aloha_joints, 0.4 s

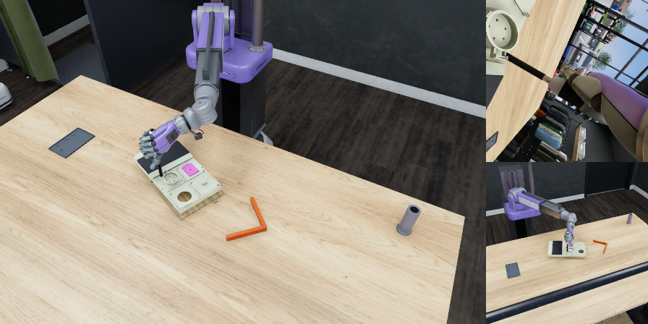R joints -29 91 188 -72 -64 -2, 795 186 193, 29 -91 -29, 94 32 -7, 0, tips 65 95 79, 21 43 86, 5 35 82, -11 34 78, -28 40 74. Torso joints 520. Base. Camera 1425 892 1021, -62 -33 -71, -48 88 1
[-0.514, 1.592, 0.188, -1.257, -1.122, -0.034, 0.00, 0.065, 0.095, 0.079, 0.021, 0.043, 0.086, 0.005, 0.035, 0.082, -0.011, 0.034, 0.078, -0.028, 0.040, 0.074, 0.520, 0.000, 0.000, 0.000]

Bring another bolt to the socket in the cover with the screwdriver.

[-0.516, 1.594, 0.183, -1.251, -1.126, -0.036, 0.00, 0.064, 0.095, 0.081, 0.021, 0.042, 0.082, 0.005, 0.035, 0.077, -0.011, 0.033, 0.074, -0.028, 0.040, 0.073, 0.520, 0.000, 0.000, 0.000]
